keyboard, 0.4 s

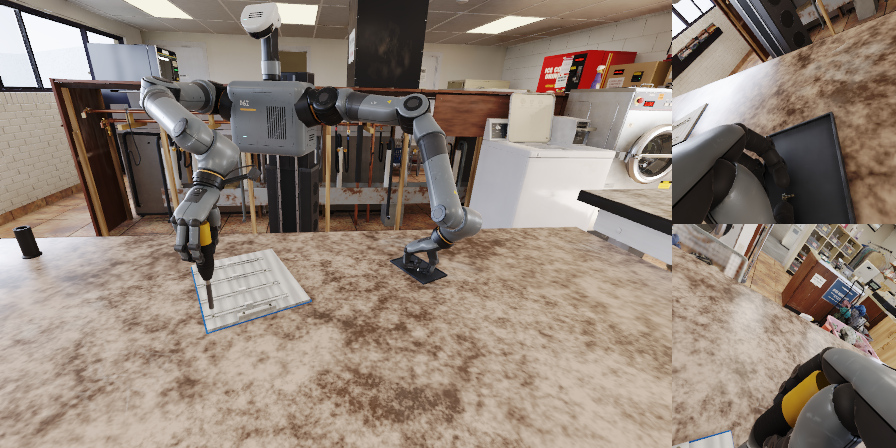R -270 311 580, 1 100 -4, -29 -4 -96, 27, tips 17 27 123, 26 71 125, 6 70 124, -14 42 56. L 255 483 806, 0 100 0, 83 0 -56, 4, tips 17 -32 107, 25 -61 109, 6 -44 75, -13 -40 67. Base. Camera 1245, 1 38 92, 100 -2 0

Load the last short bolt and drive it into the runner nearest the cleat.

R> x15 L> f1 x4 thumb 0 -5 0 index -1 6 0
